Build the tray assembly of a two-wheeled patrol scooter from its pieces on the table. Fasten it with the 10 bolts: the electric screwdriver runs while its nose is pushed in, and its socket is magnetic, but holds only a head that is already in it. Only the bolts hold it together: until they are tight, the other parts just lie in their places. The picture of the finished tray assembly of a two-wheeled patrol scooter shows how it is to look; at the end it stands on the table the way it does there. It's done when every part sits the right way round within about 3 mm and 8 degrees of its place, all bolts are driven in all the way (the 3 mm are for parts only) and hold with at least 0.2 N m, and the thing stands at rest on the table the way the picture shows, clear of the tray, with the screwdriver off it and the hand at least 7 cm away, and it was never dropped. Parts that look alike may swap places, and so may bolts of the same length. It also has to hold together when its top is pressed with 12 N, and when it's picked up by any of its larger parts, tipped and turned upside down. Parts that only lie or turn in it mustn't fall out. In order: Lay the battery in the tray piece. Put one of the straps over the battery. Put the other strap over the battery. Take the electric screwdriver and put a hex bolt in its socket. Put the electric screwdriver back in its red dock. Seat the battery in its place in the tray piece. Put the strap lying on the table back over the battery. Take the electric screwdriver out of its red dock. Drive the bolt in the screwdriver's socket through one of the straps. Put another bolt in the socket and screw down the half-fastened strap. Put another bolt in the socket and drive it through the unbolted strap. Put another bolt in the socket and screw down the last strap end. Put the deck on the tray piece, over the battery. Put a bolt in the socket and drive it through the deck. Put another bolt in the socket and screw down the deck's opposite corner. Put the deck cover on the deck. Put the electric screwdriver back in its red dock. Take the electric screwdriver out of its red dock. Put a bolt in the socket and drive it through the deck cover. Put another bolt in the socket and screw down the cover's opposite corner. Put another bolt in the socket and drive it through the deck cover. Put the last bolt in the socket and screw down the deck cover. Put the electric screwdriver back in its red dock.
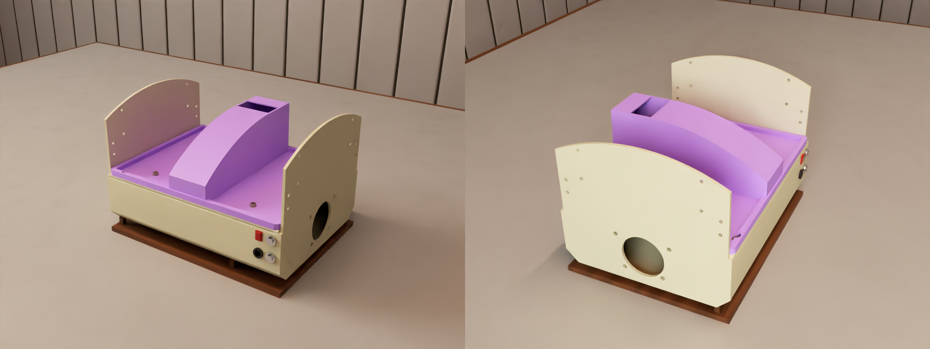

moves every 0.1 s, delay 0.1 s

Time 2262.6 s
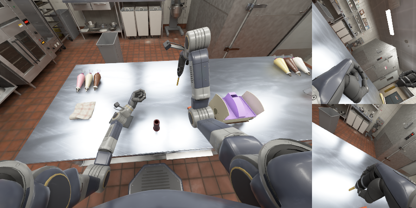C554 R529592375498600504515496599027t516527624i523569625m506569624r490543556l478541551e546604307 L484631366594479527527500404000t518462606i519449608m507455565r490458557l478459552e439635250

R453498496t501529489
R453498495
R453498494501500500500
R453498491501501500500t503529489
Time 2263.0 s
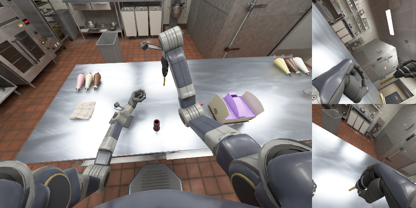C554 R508593374499600504516496599027t515527624i523569625m506569624r490543556l478541551e536601307 L484631366594479527527500404000t518462606i519449608m507455565r490458557l478459552e439635250

R455501486e479493498
R458502481
R465504480 Li501503498
R474504481
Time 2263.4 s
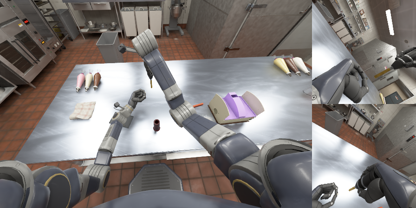C554 R488594367499600505517495598027t516527624i523569625m506569624r490543556l478541551e527599305 L484631366594479527527500404000t518462606i519449608m507455565r490458557l478459552e440635250

R486503488500501500500 Li500503498
R496500495
L501499499
hold
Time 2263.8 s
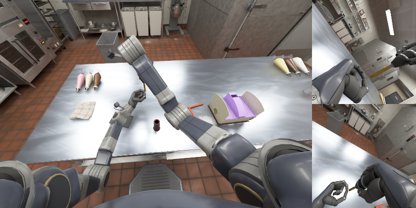C554 R482595363499600505518495598027t516527624i523569625m506569624r490543556l478541551e524600304 L484631366594479527527500404000t519462606i519449608m507455565r490458557l478459552e440635250

hold
hold
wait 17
Rt504529489
hold
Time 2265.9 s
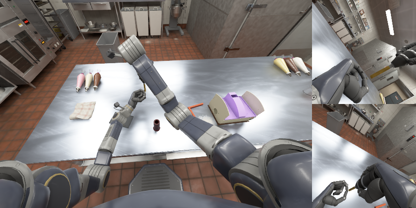C554 R483595363499600505518496598027t516527624i523569625m506569624r490543556l478541551e524600304 L484631366594479527527500404000t519462606i519449608m507455565r490458557l478459552e440635250

hold
Rt502529489
hold
hold
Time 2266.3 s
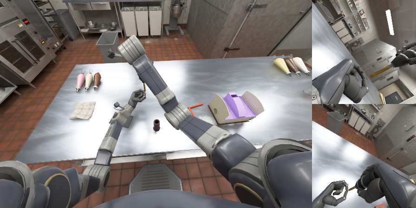C554 R483595363499600505518496598027t517527624i523569625m506569624r490543556l478541551e524600304 L484631366594479527527500404000t519462606i519449608m507455565r490458557l478459552e440635250

hold
hold
L501498498500500499500
L501497497500500498500
L501497497500500498500
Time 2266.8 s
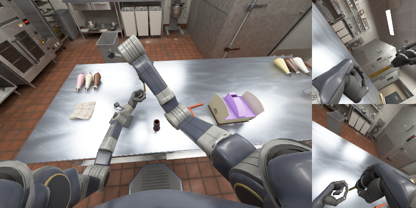C554 R483595363499600505518496598027t517527624i523569625m506569624r490543556l478541551e524600304 L484631365594478527527500404000t519462606i519449608m507455565r490458557l478459552e440635249

L501496498
hold
hold
hold
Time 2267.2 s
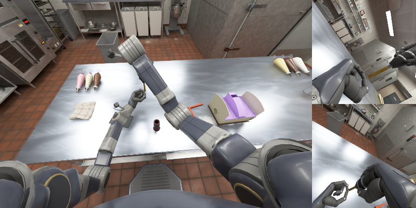C554 R483595363499600505518496598027t517527624i523569625m506569624r490543556l478541551e524600304 L484630365593476527527500404000t519462606i519449608m507455565r490458557l478459552e440635249

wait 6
Rt501529489 Li500502499
Lt500495497
hold
hold
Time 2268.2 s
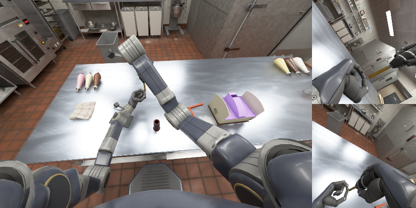C554 R483595363499600505518496598027t515527624i523569625m506569624r490543556l478541551e524600304 L484630365593476527527500404000t518462606i519449608m507455565r490458557l478459552e440635249

Rt503529489
hold
hold
L500498498
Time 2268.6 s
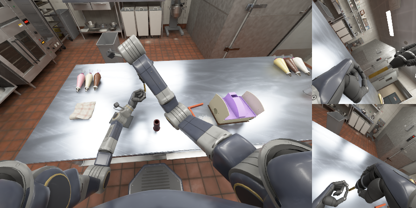C554 R483595363499600505518496598027t516527624i523569625m506569624r490543556l478541551e524600304 L484630365593476527527500404000t518461606i519449608m507455565r490458557l478459552e440635249

hold
L500497499501500499500
L500496499
L501496499500500500500
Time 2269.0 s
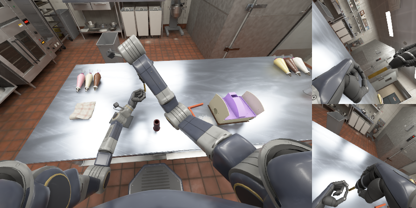C554 R483595363499600505518496598027t516527624i523569625m506569624r490543556l478541551e524600304 L484629365593475526527500404000t518461606i519449608m507455565r490458557l478459552e440635249

L501495498
L501494498
L501494498
hold
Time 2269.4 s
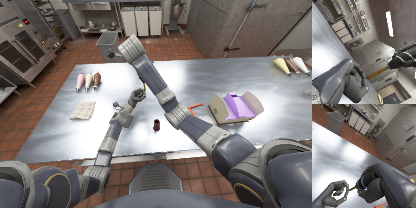C554 R482595363499600505518495598027t516527624i523569625m506569624r490543556l478541551e524600304 L484627365593476527528500404000t518461606i519449608m507455565r490458557l478459552e440635248

L501496499
hold
hold
L501499500
L501502500
